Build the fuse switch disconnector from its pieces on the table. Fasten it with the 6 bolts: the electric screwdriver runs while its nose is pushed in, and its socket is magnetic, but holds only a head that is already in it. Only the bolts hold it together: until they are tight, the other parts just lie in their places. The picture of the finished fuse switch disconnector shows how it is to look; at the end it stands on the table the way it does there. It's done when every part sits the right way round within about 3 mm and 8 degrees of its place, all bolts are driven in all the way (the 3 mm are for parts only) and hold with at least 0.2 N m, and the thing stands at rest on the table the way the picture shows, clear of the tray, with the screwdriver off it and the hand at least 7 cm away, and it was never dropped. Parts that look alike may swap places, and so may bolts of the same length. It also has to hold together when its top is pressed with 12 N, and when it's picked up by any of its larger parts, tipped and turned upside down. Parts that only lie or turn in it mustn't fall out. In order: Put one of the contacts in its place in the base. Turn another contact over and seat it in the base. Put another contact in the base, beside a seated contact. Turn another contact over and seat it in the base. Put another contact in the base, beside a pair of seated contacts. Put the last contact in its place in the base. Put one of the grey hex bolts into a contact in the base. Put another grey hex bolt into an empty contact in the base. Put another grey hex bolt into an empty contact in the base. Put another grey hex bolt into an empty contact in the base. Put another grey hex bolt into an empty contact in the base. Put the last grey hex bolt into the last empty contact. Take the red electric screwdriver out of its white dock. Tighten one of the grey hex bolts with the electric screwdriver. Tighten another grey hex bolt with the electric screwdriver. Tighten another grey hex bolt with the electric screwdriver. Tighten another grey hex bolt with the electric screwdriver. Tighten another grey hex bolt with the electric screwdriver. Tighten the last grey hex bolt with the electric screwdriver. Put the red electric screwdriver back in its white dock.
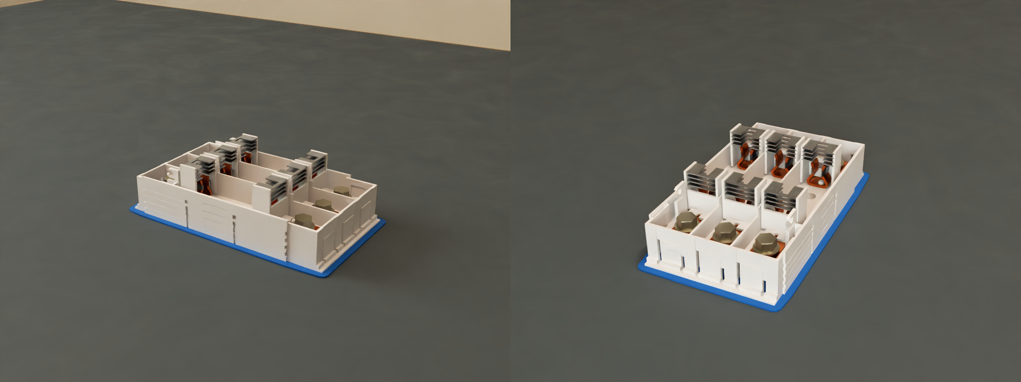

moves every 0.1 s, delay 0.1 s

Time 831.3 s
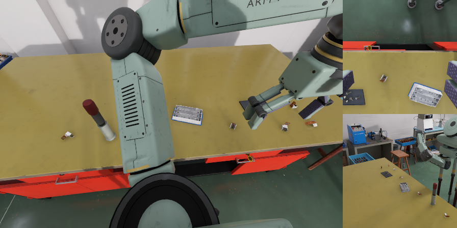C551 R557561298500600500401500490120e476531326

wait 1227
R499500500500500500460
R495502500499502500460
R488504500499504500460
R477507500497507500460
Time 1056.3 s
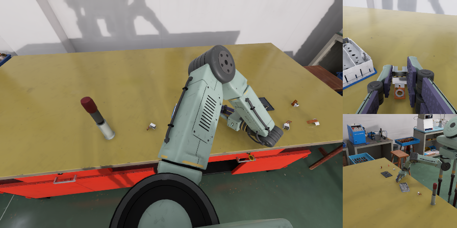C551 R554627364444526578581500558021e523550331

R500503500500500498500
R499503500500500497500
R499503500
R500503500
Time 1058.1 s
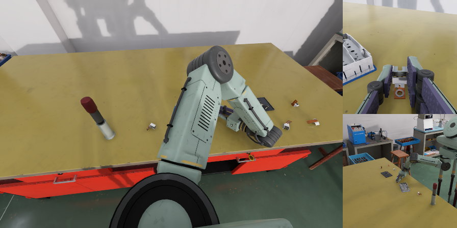C551 R554628364445528578581497558027e522551332

hold
R500499500
R500496500
R500492500
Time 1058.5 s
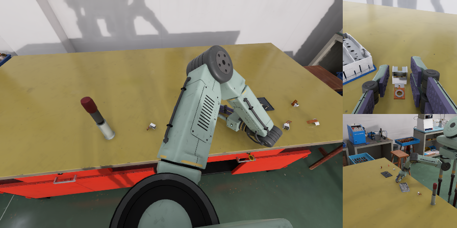C551 R554627364445528578581497558031e522550332

R500488500499499500500
R500485500498497499500
R500484500496493496500
R500485501493489493500
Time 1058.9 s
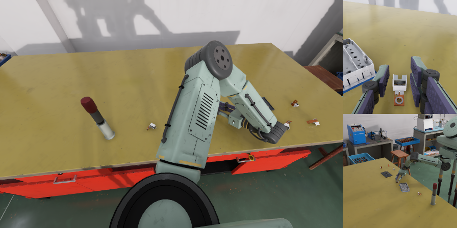C551 R554622364442532575578497562031e520547331

R501489502491483490500
R501493503490480488491e491500503
R501497503489478486500
R500498503490478484500
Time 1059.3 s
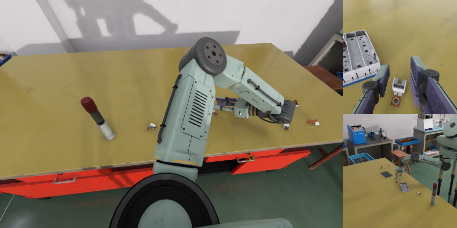C551 R554619365433548556562496578027e516546332

R500499503491477483500
R499498503492477483500e485504504
R498498503494478483500
R498498503495478482500
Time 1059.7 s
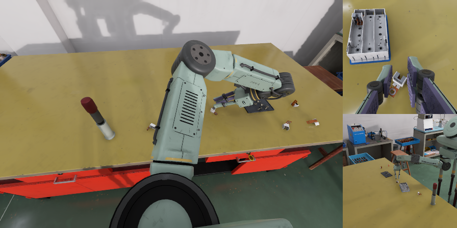C551 R554618366435572523528495596022e509549335

R498498503496478481500
R497498503497477481500
R497499502499477482500e471501502
R497500501501477481500
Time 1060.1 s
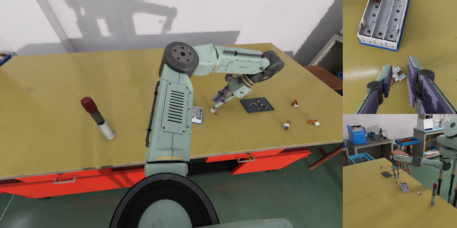C551 R553617367453588501495497600022e498551336

R497499501502478481500
R497499501503478481500
R497499501504478482500e460500495
R497500499506479483500
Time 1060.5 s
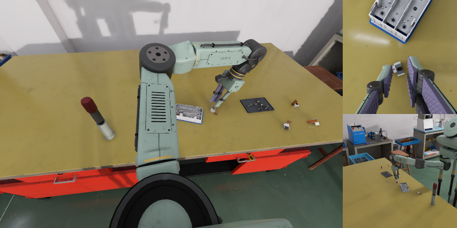C551 R552617368478597494464498593022e483551336

R497499499506481484500
R497500499506484487500
R498500500504488491500
R499500500503493494500
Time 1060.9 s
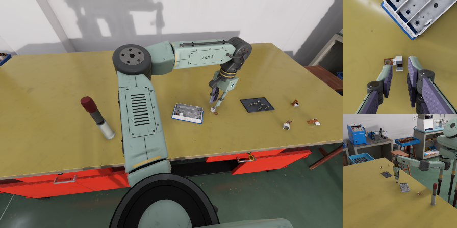C551 R551616367498600499443499582022e469551333

R500500500501497497500
R500501500500499499500
hold
hold
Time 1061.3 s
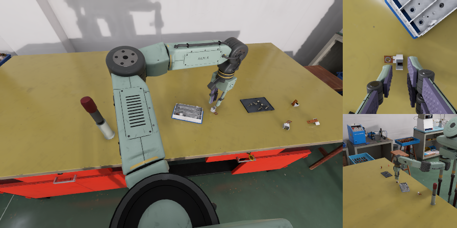C551 R551616367501600500441500580022e467551332

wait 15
B500496500
B501490500
B502483500
R501500500 B503476500
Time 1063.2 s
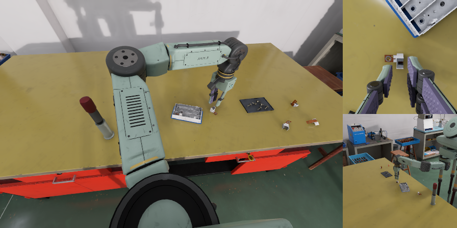C551 R551616367501600500441500580022e469551333

B503470500
B503465500
B504461500
B505459500
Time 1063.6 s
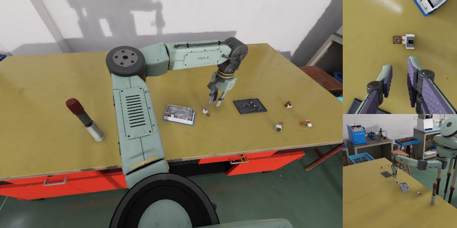C551 R551616367501600500441500580022e470551333

B505457500
B504457500
B504458500
B504460500
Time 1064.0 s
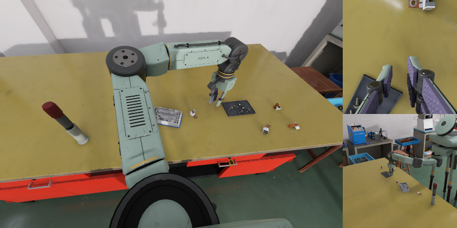C551 R551616367500600500441500580022e469551333

B504463500
B504467500
B503472500
B502478500
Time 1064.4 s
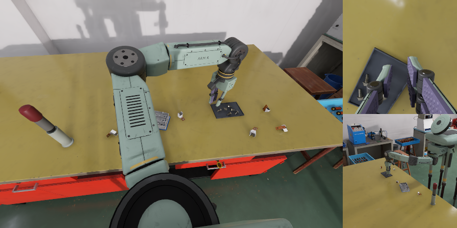C551 R551616367500600500441500580022e467551332

B501485500
B501492500
hold
hold
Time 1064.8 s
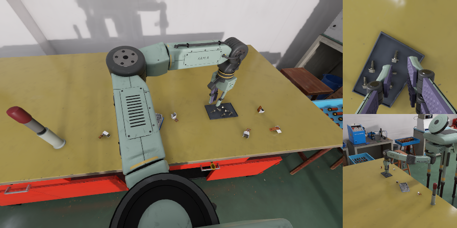C551 R551616367500600500441500580022e467551332

hold
hold
hold
hold
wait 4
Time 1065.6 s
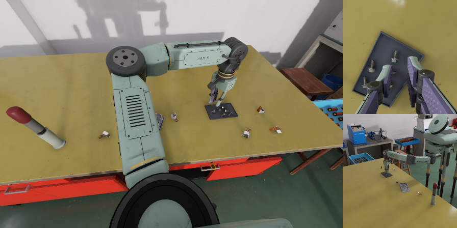C551 R551616367500600500441500580022e467551332

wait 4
R497500499
R492500498
R482500496
R471501494
R462501492e466497484
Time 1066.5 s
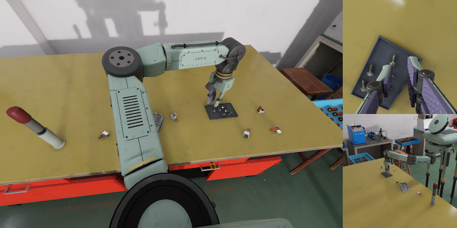C551 R546616366500600500441500580022e461551330

R455500490500500500500
R450500489
R450500489e459499473
R449500489
